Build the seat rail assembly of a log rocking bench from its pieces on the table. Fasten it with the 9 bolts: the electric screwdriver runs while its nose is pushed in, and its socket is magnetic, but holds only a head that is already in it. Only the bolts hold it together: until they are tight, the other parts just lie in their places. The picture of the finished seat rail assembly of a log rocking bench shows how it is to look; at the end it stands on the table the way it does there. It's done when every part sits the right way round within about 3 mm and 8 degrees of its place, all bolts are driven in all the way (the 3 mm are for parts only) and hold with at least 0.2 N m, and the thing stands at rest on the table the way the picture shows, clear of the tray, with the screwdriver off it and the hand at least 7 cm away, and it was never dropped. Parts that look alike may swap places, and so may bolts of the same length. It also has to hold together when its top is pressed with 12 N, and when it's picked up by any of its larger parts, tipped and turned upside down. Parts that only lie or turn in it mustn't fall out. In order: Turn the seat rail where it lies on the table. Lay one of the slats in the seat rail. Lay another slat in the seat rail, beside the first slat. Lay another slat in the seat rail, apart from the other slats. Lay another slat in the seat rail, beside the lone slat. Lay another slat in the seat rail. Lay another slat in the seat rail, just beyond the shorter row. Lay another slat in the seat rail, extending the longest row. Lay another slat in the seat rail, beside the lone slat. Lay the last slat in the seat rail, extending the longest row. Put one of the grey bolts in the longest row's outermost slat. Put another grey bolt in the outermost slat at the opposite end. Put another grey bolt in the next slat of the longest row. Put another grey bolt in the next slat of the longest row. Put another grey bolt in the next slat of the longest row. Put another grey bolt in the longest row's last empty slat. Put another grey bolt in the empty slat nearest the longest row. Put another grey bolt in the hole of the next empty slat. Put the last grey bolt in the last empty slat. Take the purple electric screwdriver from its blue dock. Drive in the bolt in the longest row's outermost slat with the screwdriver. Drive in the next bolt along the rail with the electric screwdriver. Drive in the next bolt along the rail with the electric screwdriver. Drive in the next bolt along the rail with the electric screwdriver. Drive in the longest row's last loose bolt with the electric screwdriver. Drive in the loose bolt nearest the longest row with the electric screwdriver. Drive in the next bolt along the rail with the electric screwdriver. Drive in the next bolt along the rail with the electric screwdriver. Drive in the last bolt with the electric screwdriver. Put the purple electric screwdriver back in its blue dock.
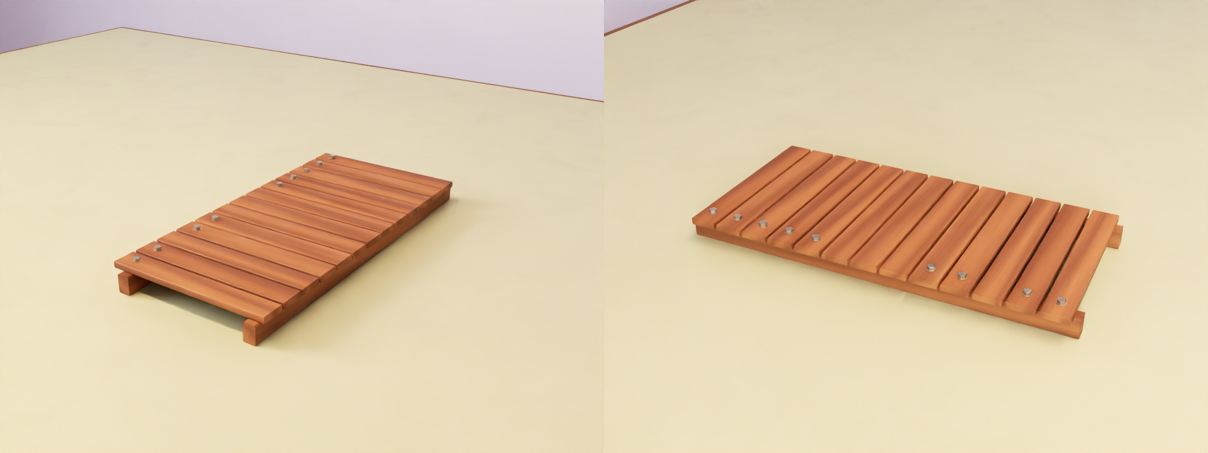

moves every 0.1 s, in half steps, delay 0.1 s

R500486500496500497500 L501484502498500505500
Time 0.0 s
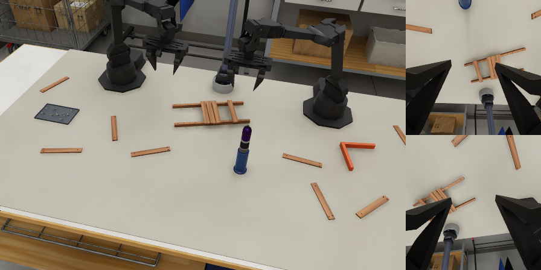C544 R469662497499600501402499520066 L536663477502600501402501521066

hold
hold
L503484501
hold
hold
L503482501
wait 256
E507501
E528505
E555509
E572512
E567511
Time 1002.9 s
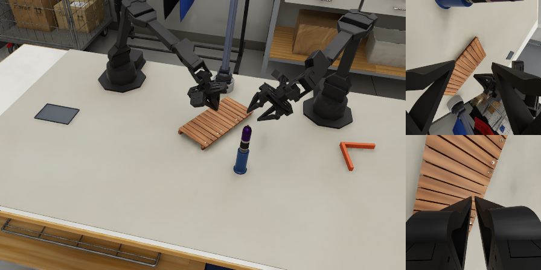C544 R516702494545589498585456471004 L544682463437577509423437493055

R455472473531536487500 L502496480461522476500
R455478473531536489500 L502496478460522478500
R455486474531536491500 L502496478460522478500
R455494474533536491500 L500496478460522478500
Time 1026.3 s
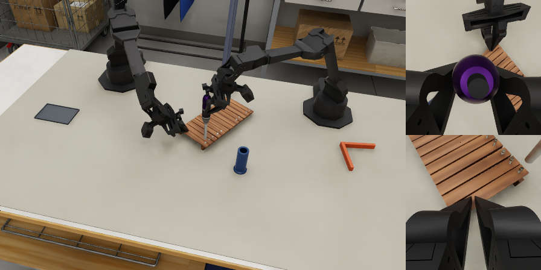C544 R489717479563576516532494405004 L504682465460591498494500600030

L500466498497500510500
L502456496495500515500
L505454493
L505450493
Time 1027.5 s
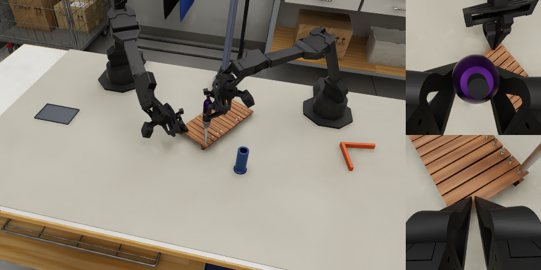C544 R489717479563576516532494405004 L504687464458591498494499600030

L497484494
L496484496496500504500
L492484501499500506500
L490484503
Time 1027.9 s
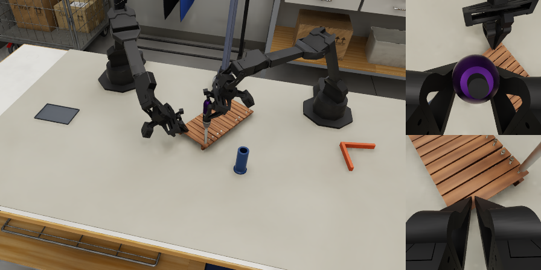C544 R489717479563576516532494405004 L504687464459591498494500600030

L491484507501500506500
L491484509
L497484506500500504500
L500484502500500502500
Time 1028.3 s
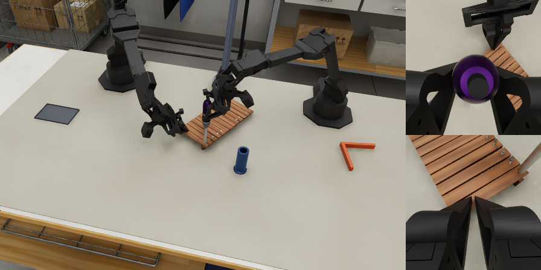C544 R489717479563576516532494405004 L504687465458591498494499600030

L504484500
L504484496498500502500
L505484493
L505484491496500502500
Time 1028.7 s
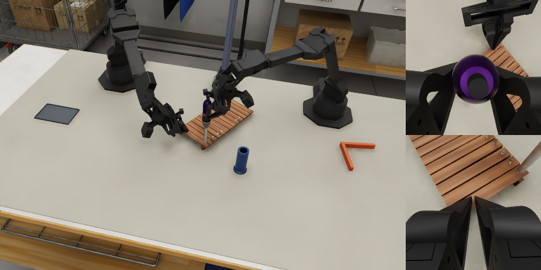C544 R489717479563576516532494405004 L504687465458591498494499600030

L503482494
L500482498498500504500
L498482500
L496482502
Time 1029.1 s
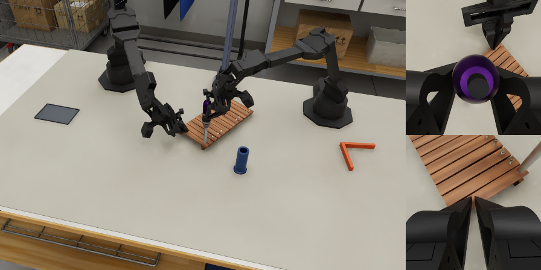C544 R489717479563576516532494405004 L504687465458591498494499600030

hold
hold
hold
hold
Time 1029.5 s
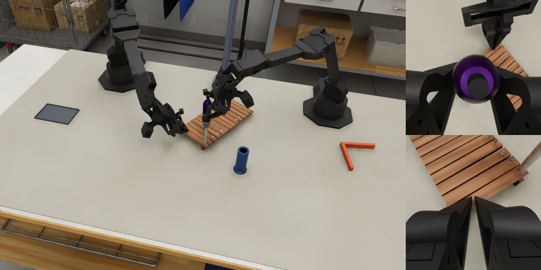C544 R489717479563576516532494405004 L504687465458591498494499600030

hold
hold
hold
hold
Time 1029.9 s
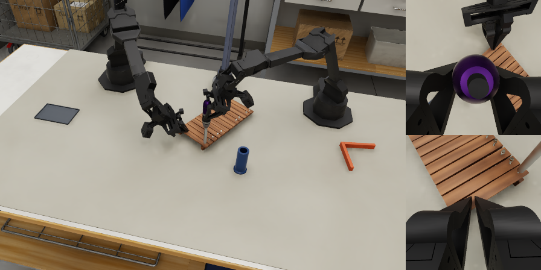C544 R489717479563576516532494405004 L504687465458591498494499600030

hold
hold
hold
hold
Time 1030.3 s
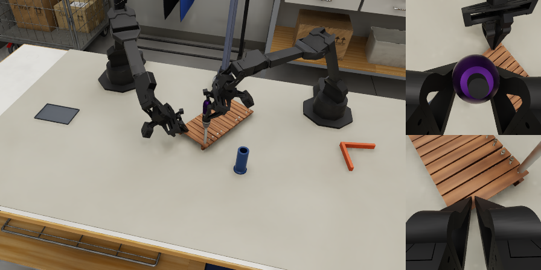C544 R489717479563576516532494405004 L504687465458591498494499600030

hold
hold
hold
hold
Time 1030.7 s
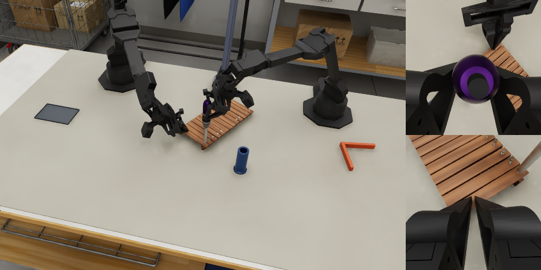C544 R489717479563576516532494405004 L504687465458591498494499600030

hold
hold
hold
hold
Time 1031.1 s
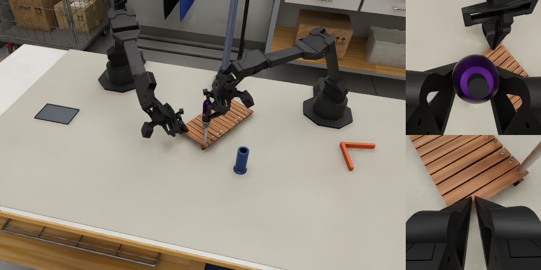C544 R489717479563576516532494405004 L504687465458591498494499600030

hold
hold
hold
hold
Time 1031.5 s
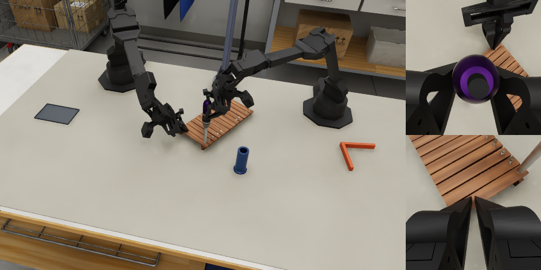C544 R489717479563576516532494405004 L504687465458591498494499600030

hold
hold
hold
hold
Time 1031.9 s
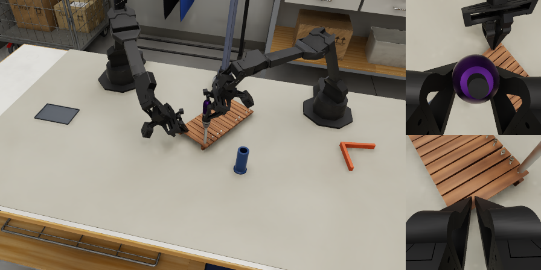C544 R489717479563576516532494405004 L504687465458591498494499600030

hold
hold
hold
hold
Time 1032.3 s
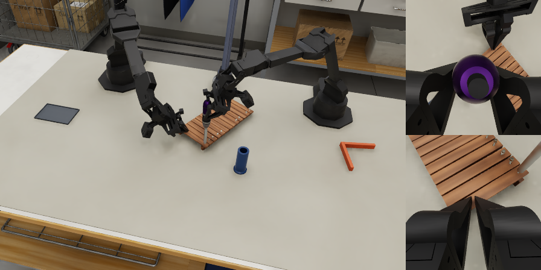C544 R489717479563576516532494405004 L504687465458591498494499600030

hold
hold
hold
hold
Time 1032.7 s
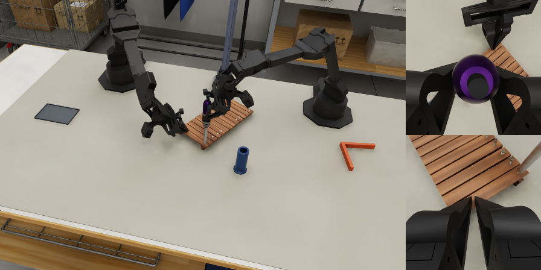C544 R489717479563576516532494405004 L504687465458591498494499600030

hold
hold
hold
hold
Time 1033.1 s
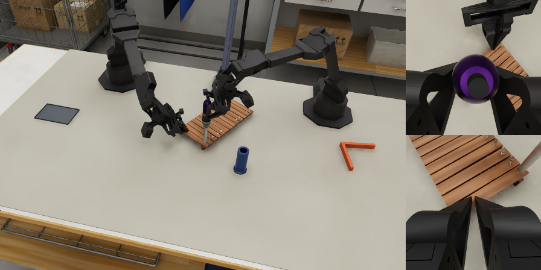C544 R489717479563576516532494405004 L504687465458591498494499600030

hold
hold
hold
hold
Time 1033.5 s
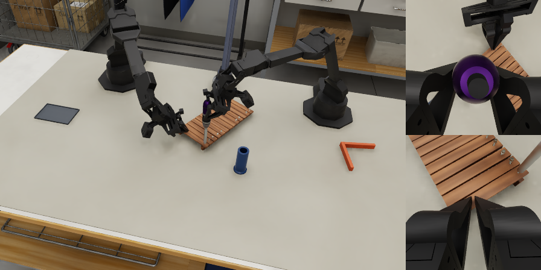C544 R489717479563576516532494405004 L504687465458591498494499600030

hold
hold
hold
hold
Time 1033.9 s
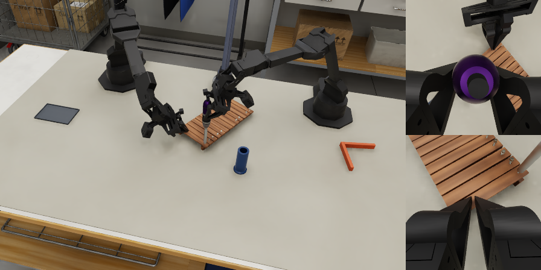C544 R489717479563576516532494405004 L504687465458591498494499600030

hold
hold
hold
hold
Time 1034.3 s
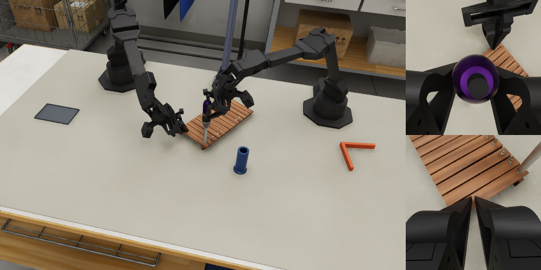C544 R489717479563576516532494405004 L504687465458591498494499600030

hold
R496504502498498502500 L496486502
R502472496494498499500 L496496500500500502500
R506456495492500497500 L498504500500500500500
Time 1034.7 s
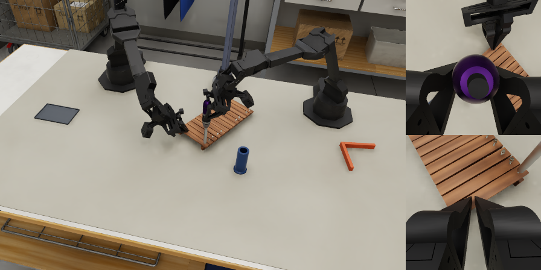C544 R489717479563576516532494405004 L504687465458591498494499600030

R510450501 L498510500500500498500
R519450510493500495500 L500512500
R526454519493500495500 L500510498
R528472521
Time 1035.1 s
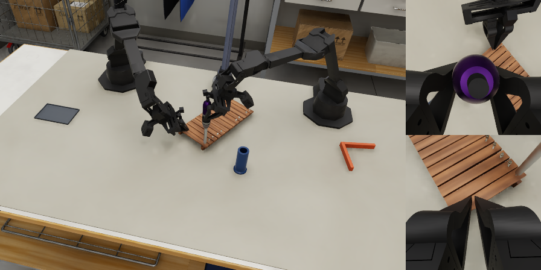C544 R489715480563576516532493405004 L504688465459591498494499600030

R526492519498500496500 L500510498
R521502512498500498500
R515500505
R508504501
